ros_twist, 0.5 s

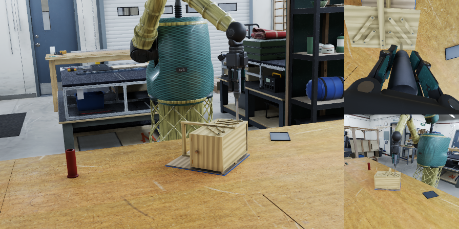R 739 212 326, 0 0 -100, -70 72 0, 31. Base. Camera 2517 -99 626, -97 1 -22, 3 100 -5

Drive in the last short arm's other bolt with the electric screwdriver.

twist: {linear: {x: 0.002, y: 0.006, z: 0.000}, angular: {x: 0.00, y: 0.00, z: 0.00}}
gripper: {position: 0.023}
cmd_vel: {linear: {x: 0.000, y: 0.000}, angular: {z: 0.000}}
